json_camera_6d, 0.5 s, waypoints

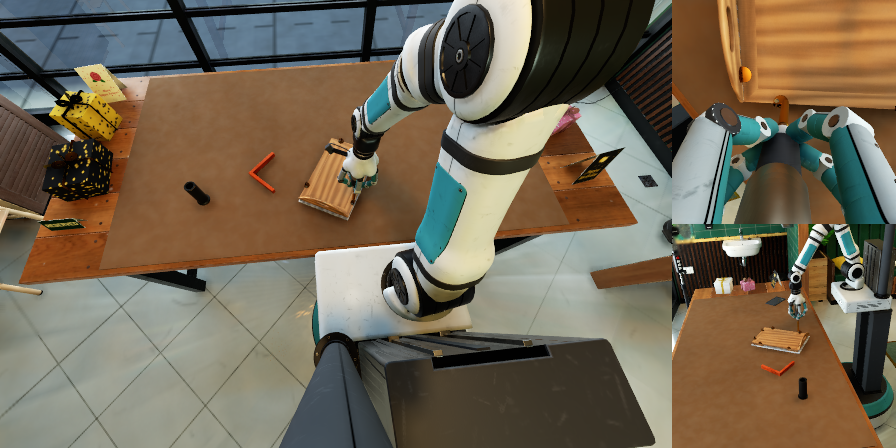R 67 -135 804, -4 41 91, 96 -22 15, 20, tips 0 -22 143, 17 -7 141, 10 12 140, -10 13 141, -19 -7 143. Base. Camera 836, 0 -38 -92
{"arm": {"position": [0.067, -0.135, 0.804], "rotation": [-0.261, -0.884, 0.388, 0.964, -0.220, 0.146], "gripper": 0.020, "thumb": [0.000, -0.022, 0.143], "index": [0.017, -0.007, 0.141], "middle": [0.010, 0.012, 0.140], "ring": [-0.010, 0.013, 0.141], "little": [-0.019, -0.007, 0.143]}, "base": [0.000, 0.000, 0.000]}

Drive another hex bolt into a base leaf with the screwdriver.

{"arm": {"position": [0.069, -0.131, 0.806], "rotation": [-0.260, -0.884, 0.388, 0.964, -0.220, 0.147], "gripper": 0.006, "thumb": [-0.001, -0.002, 0.130], "index": [-0.006, -0.002, 0.126], "middle": [-0.002, -0.006, 0.124], "ring": [0.002, -0.005, 0.126], "little": [0.007, -0.003, 0.126]}, "base": [0.000, 0.000, 0.000]}
